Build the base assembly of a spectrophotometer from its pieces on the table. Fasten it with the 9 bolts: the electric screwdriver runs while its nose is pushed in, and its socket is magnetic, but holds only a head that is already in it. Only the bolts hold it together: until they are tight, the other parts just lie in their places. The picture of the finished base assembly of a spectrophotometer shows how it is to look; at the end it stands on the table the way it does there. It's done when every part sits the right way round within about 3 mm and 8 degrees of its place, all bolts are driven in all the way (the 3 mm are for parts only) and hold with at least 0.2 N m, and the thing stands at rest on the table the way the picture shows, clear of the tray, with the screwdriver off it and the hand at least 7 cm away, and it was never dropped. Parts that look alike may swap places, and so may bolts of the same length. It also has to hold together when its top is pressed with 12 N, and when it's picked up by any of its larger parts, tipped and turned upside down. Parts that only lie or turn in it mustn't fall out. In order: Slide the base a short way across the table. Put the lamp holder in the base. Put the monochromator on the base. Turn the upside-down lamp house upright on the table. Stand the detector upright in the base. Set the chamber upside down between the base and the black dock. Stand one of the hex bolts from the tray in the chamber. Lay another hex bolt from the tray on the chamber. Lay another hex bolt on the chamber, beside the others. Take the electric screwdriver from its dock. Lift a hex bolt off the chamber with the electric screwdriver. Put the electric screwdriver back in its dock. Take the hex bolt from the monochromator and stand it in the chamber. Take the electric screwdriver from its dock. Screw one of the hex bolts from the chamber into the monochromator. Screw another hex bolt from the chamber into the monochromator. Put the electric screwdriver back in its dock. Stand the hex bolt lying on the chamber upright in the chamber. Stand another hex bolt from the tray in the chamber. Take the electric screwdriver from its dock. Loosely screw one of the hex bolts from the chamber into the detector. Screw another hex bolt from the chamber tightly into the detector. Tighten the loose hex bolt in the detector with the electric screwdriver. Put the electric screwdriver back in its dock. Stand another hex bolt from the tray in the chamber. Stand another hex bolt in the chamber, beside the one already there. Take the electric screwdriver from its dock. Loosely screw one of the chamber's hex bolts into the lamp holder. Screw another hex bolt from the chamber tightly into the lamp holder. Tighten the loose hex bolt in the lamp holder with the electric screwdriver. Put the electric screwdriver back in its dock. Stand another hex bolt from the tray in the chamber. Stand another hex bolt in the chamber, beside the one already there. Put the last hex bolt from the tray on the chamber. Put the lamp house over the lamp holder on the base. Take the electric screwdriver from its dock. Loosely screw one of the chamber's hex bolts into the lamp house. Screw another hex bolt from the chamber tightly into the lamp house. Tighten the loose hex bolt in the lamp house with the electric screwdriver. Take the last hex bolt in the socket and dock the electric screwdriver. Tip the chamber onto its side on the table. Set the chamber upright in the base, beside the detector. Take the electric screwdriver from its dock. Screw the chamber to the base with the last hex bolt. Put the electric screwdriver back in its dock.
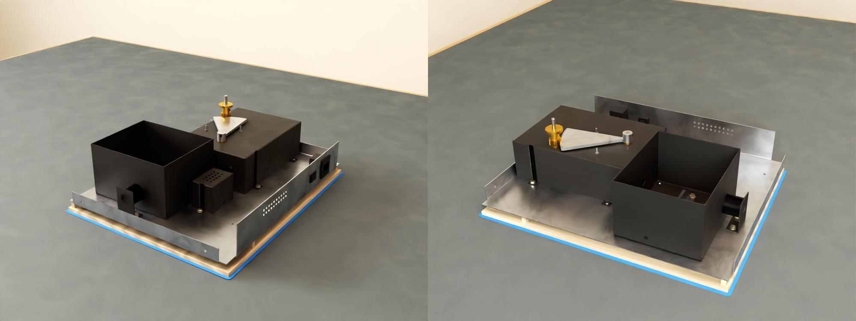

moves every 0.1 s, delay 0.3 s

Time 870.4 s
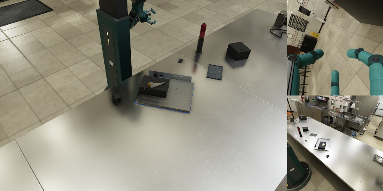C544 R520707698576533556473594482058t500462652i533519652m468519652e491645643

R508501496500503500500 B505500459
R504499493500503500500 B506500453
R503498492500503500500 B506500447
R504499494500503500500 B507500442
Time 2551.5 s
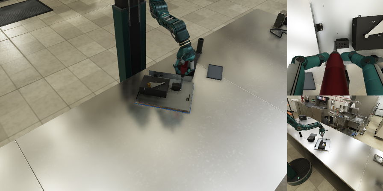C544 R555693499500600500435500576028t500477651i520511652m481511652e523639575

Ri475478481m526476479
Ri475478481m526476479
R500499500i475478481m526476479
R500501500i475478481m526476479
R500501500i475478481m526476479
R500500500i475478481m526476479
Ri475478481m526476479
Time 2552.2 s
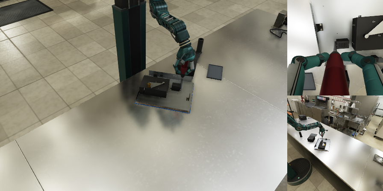C544 R555694499500600500435500576028t500477651i520511652m481511652e523638575

Ri475478481m526476479
Ri475478481m526476479
Ri475478481m526476479
Ri475478481m526476479
Ri475478481m526476479
Ri475478481m526476479
Ri475477481m526476479
Ri475477481m526476479
Ri475477481m526476479
Ri475477481m526476479
Ri475477481m526476479
Ri475477481m526476479
Ri475477481m526476479
Ri475477481m526476479
Ri475477481m526476479
Ri475477481m526476479
Ri475477481m526476479
Ri475477481m526476479
Ri475477481m526476479
Ri475477481m526476479
Ri475477481m526476479
Ri475477481m526476479
Ri475477481m526476479
Ri476477481m526476479
Ri476477481m526476479
Ri476477481m526476479
Ri476477482m526476479
Ri476477482m526476479
Ri476477481m526476479
Ri476477481m526476479
Ri476477481m526476479
Ri476477482m526476479
Ri476477482m526476479
Ri476477481m526476479
Ri476477481m526476479
Ri476477481m526476479
Ri476477482m526476479
Ri476477482m526476479
Ri476477482m526476479
Ri476477481m526476479
Ri476477481m526476479
Ri476477481m526476479
Ri476477482m526476479
Ri476477482m526476479
Ri476477482m526476479
Ri476477481m526476479
Ri476477481m526476479
Ri476477482m526476479
Ri476477482m526476479
Ri476477482m526476479
Ri476477481m526476479
Ri476477481m526476479
Ri476477482m526476479
Ri476477482m526476479
Ri476477482m526476479
Ri476477481m526476479
Ri476477481m526476479
Ri476477482m526476479
Ri476477482m526476479
Ri476477482m526476479
Ri476477481m526476479
Ri476477481m526476479
Ri476477482m526476479
Ri476477482m526476479
Ri476477482m526476479
Ri476477482m526476479
Ri476477482m526475479
Ri476477482m526475479
Ri476477481m526475479
Ri476477481m526475478
Ri476477481m526475478
Ri476477481m526475478
Ri476477482m526475479
Ri476477482m526475479
Ri476477482m526475479
Ri476477481m526475478
Ri476477481m526475478
Ri476477481m526475478
R500499500i476477482m526475479
Ri476477482m526475479
R499499500i476477482m526475479
R498499501i476477482m526475479
Ri476477482m526475479
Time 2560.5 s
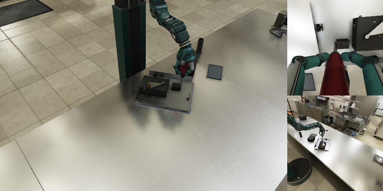C544 R555694499500600500435500576028t500477651i520511652m481511652e523638575

Ri476477481m526475478
Ri476477481m526475478
Ri476477481m525475478
Ri476477481m525475478
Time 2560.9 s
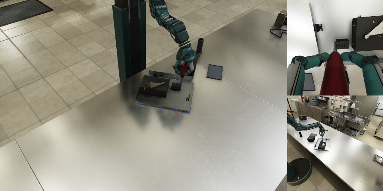C544 R555694499500600500435500576028t500477651i520511652m481511652e522639575

Ri476477482m525475479
Ri476477482m525475479
Ri476477482m525475479
Ri476477482m525475479
R501499501i476477482m525475479
Ri476477482m525475479
Ri476477482m525475479
Ri476477482m525475479
Ri476477482m525475479
Ri476477482m525475479
Ri476477482m525475479
Ri476477482m525475479
Ri476477482m525475479
Ri476477482m525475479
R499500501i476477482m525475479
R499501501i476477482m525475479
Ri476477481m525475478
R500500500i476477481m525475478
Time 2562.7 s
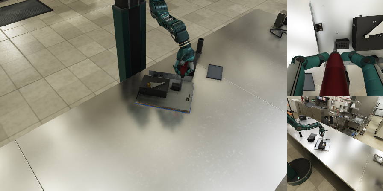C544 R555695499500600500435500576028t500477651i520511652m481511652e522639576

Ri476477482m525475479
Ri476477482m525475479
Ri476477482m525475479
Ri476477482m525475479
Ri476477482m525475479
Ri476477482m525475479
Ri476477482m525475479
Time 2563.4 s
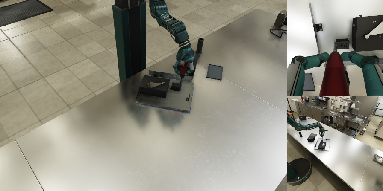C544 R555695499500600500435500576028t500477651i520511652m481511652e522639575

Ri476477482m525475479
Ri476477482m525475479
Ri476477482m525475479
Ri476477482m525475479
Ri476477482m525475479
Ri476477482m525475479
Ri476477482m525475479
Ri476477482m525475479
Ri476477482m525475479
Ri476477482m525475479
Ri476477482m525475479
Ri476477482m525475479
Ri476477482m525475479
Ri476477482m525475479
Ri476477482m525475479
Ri476477482m525475479
Ri476477482m525475479
Ri476477482m525475479
Ri476477482m525475479
Ri476477482m525475479
Ri476477482m525475479
Ri476477482m525475479
Ri476477482m525475479
Ri476477482m525475479
Ri476477482m525475479
Ri477477482m525475479
Ri477477482m525475479
Ri477477482m525475479
Ri477477482m525475479
Ri477477482m525475479
Ri477477482m525475479
Ri477477482m525475479
Ri477477482m525475479
Ri477477482m525475479
Ri477477482m525475479
Ri477477482m525475479
Ri477477482m525475479
Ri477477482m525475479
Ri477477482m525475479
Ri477477482m525475479
Ri477477482m525475479
Ri477477482m525475479
Ri477477482m525475479
Ri477477482m525475479
Ri477477482m525475479
Ri477477482m525475479
Ri477477482m525475479
Ri477477482m525475479
Ri477477482m525475479
Ri477477482m525475479
Ri477477482m525475479
Ri477477482m525475479
Ri477477482m525475479
Ri477477482m525475479
Ri477477482m525475479
Ri477477482m525475479
Ri477477482m525475479
Ri477477482m525475479
Ri477477482m525475479
Ri477477482m525475479
Ri477477482m525475479
Ri477477482m525475479
Ri477477482m525475479
Ri477477482m525475479
Ri477477482m525475479
Ri477477482m525475479
Ri477477482m525475479
Ri477477482m525475479
Ri477477482m525475479
Ri477477482m525475479
Ri477477482m525475479
Ri477477482m525475479
R500501500i477477482m525475479
R500502500i477477482m525475479
R500504500i477477482m525475479
R500505500i477477482m525475479
